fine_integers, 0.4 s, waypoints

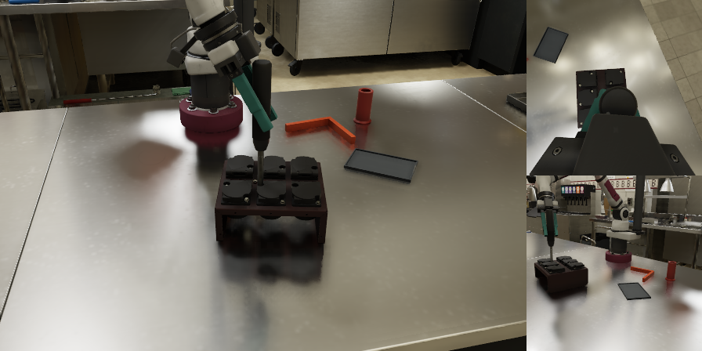R 507 34 218, 21 45 -87, 91 -41 1, 30. Camera 1201 -133 531, -84 19 -51, 22 98 1
50705,3397,21760,-23491,-15289,-6319,2982

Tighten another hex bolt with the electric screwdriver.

50723,3384,21122,-23503,-15298,-6383,57
